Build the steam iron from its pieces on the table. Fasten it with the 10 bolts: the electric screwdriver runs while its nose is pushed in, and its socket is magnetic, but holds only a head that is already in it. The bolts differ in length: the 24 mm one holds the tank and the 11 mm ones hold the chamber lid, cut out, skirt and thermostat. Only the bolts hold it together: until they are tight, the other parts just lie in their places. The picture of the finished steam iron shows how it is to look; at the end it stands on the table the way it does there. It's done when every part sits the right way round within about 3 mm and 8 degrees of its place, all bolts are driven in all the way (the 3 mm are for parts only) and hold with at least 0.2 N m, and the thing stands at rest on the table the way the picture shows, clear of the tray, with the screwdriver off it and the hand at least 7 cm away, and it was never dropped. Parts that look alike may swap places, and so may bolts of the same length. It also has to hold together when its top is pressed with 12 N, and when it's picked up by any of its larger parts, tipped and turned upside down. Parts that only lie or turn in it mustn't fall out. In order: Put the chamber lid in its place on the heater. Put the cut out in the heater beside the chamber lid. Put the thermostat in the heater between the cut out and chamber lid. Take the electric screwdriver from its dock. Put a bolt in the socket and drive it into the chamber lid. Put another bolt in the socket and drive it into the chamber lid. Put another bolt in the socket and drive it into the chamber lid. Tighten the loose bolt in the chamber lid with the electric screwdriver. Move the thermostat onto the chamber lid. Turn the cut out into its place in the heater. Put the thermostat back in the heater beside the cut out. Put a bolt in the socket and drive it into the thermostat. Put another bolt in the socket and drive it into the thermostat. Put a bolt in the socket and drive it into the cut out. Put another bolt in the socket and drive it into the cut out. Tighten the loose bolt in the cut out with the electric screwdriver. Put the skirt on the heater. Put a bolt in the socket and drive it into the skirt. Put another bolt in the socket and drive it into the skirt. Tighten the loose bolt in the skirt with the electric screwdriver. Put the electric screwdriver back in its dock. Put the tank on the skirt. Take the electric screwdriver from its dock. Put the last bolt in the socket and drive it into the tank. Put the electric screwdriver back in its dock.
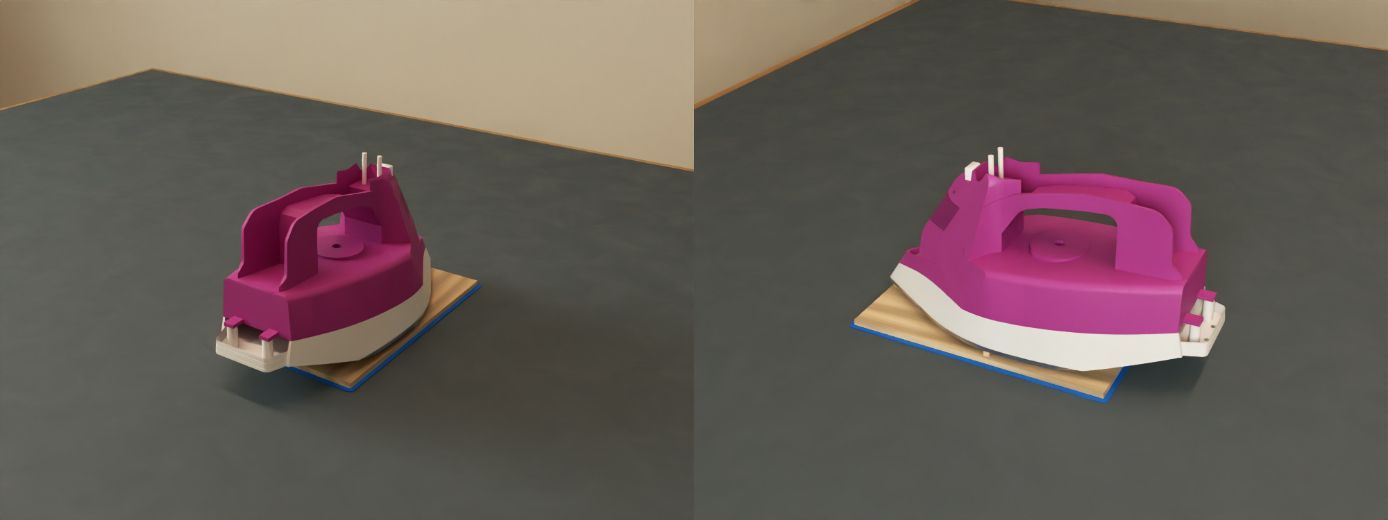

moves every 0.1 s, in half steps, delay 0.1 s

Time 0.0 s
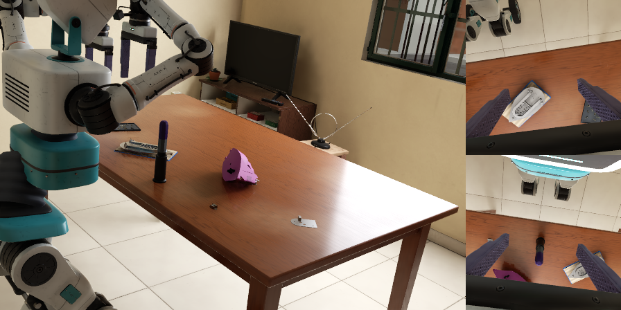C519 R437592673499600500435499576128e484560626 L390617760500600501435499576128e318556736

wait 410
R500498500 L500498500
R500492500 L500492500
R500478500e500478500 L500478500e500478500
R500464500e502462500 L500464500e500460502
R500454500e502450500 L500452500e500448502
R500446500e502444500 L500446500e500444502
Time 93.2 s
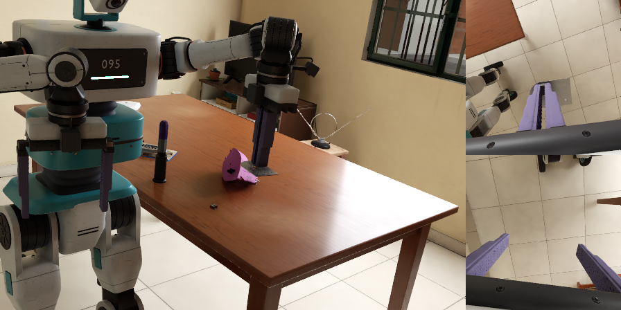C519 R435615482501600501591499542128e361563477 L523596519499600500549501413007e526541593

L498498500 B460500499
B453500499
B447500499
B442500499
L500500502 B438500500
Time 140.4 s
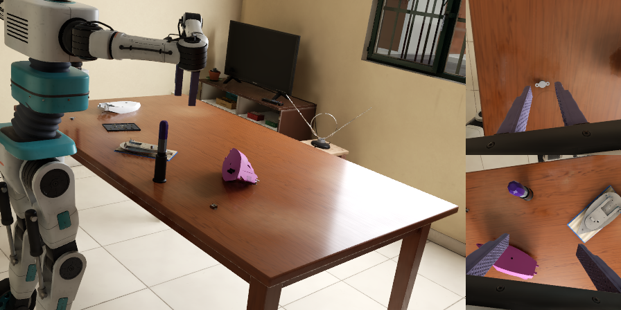C519 R473614721499600501458499591128e479562648 L344671847500600500563500578044e285567819

L500534496
L500530498
L500524500500500500494
L500516500
L502508500
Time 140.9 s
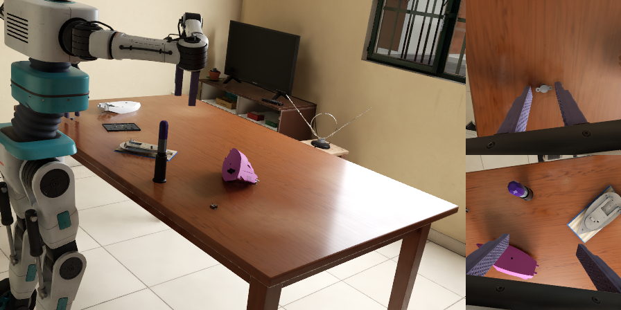C519 R473614721499600501458499591128e479562648 L344680846501600500563499577044e288569820

L500504500500500500504
hold
hold
L500500500500500500483
hold
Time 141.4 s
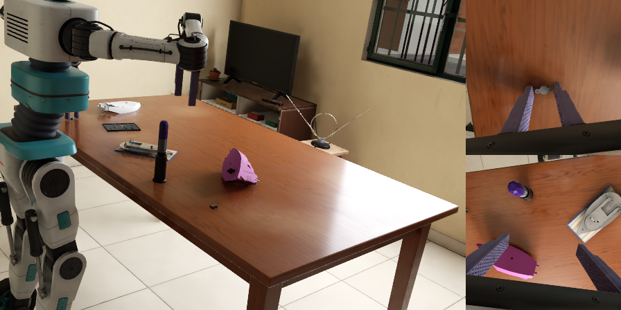C519 R473614721499600501458499591128e479562648 L344681846501600500563499577038e288569820

hold
hold
L500500500500500500490
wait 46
R498500504502502502495 L500496500
R491502511503508506500 L502490500
R480506524507518513481 L502480500
R466512541510530521500 L504468500500498500500
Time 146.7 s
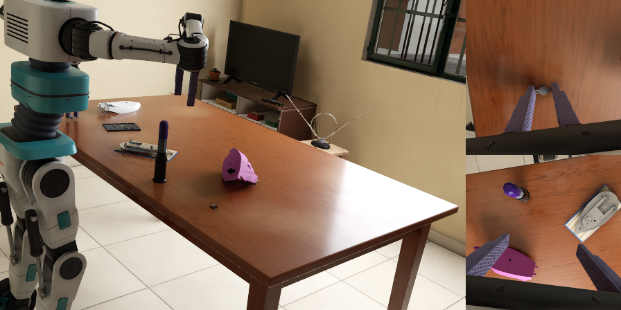C519 R472614723496600503462496592127e479563648 L344680846501600500563499577031e288569820

R455516556513540531473 L510456497498492500500
R446516568515548539500 L523448488496482498500
R444514571514554543484 L538446479496472498500
R446514568510552545500 L555446473494458497500
R448512564506550547485 L569450466490448495500
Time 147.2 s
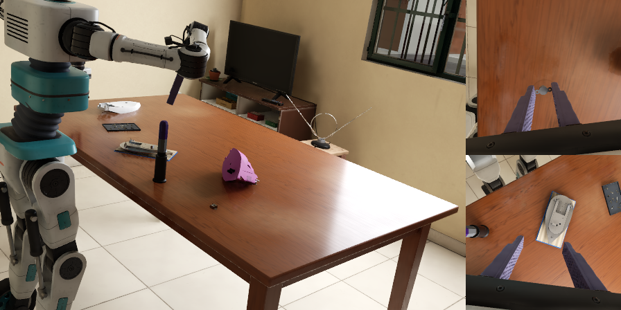C519 R459619740469592522508480598075e479569652 L351667843502600499549500587031e285567819

R452512562504550547500 L576456462486446495500
R453514560504550549485e496532496 L576460460482446494500e535490517
R455512558502548550500 L576464458481448492500
R457508555501546552488 L576464456479450492500
R459506553501546552500 L579466451473450492500
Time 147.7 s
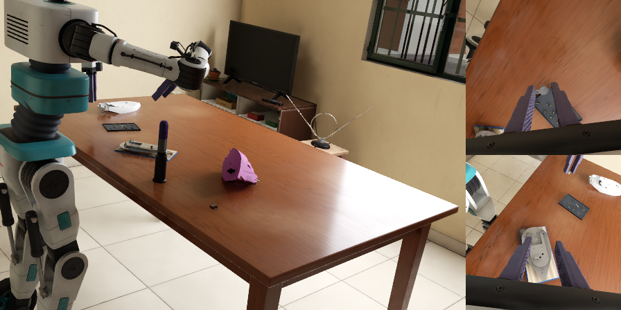C519 R446622756445571544557494582034e479578653 L371655833511599488502512599031e293565823

R461508551499544554496 L579466449467450489500
R462508549499542558500 L581466447461450487500
R466508547499538558500 L579468445455454486500
R470508542501534554500 L575470440449460486500
R477506532502526544500 L571472440445464483500e514514503
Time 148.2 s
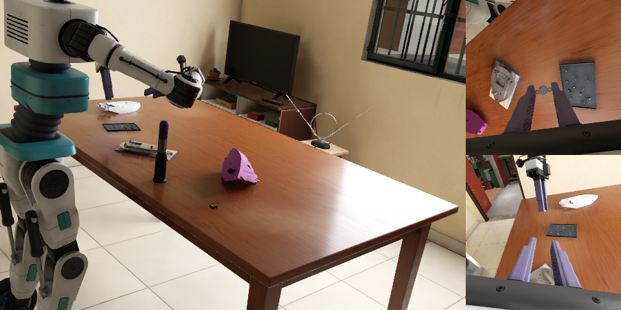C519 R436624770437540566578532554028e475591651 L393646818531587463462547580031e300566825

R484504523501518530500 L565474441445470483500
R491502515500510518500 L561476443443476483500
L559476441439480483500
L559472441437482483500
R500500498500500500500 L557472443435486482500e527574492
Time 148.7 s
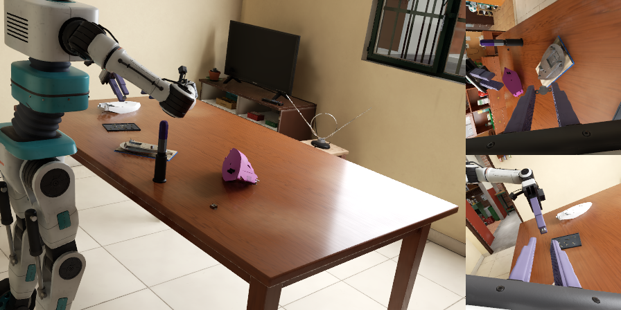C519 R433625774438526574575548545028e471599651 L410639802554552434457585532031e305573826

L553474446435490482500e530594482
L549476448437494485500e531612469
L544478452441498485500e532620455
L536482457447500487500
L529484466455500488500
